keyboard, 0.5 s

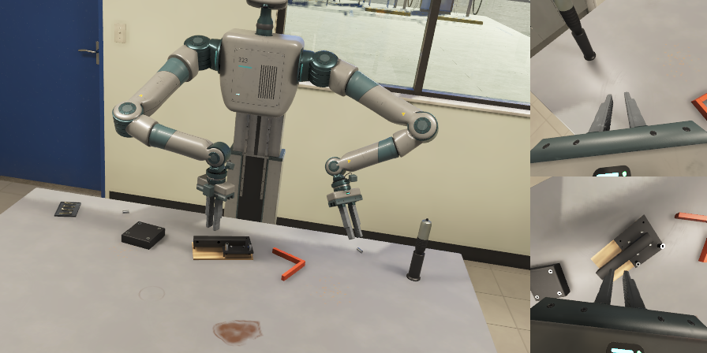R -89 905 1681, 0 100 -1, 79 0 -61, 21. L 421 940 1764, 33 79 -52, -82 -3 -57, 28. Camera 1020, 4 39 92, 99 -10 0

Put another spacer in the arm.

R> a114 r17 w3 e15 L> d16 f33 w19 k3 e1 l3
